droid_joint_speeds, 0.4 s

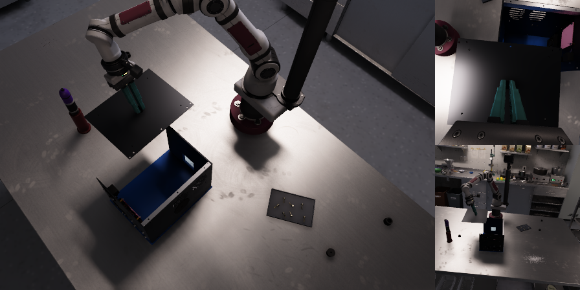R joints 31 28 83 -14 98 20, 367 -148 239, -4 33 -94, 100 9 -1, 7. Camera 618 413 1078, -35 -33 -88, -73 68 4

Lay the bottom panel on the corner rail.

[-0.43, 0.03, -0.08, 0.11, -0.11, 0.48, 0.99]
